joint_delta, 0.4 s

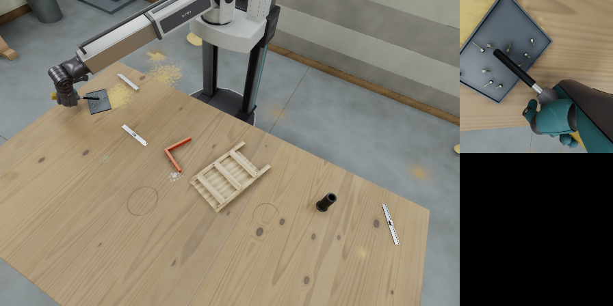R joints 24 78 297 -27 -71 -68, 706 -419 40, -39 -78 -49, 46 29 -84, 0, tips 36 64 102, 19 31 74, 5 29 74, -9 26 68, -20 28 68. Torso joints 660. Base. Camera 1124 621 943, -50 -21 -84, -49 87 7

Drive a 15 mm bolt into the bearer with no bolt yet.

R506498498505494500500t498501499i502499494r500501491l502500485
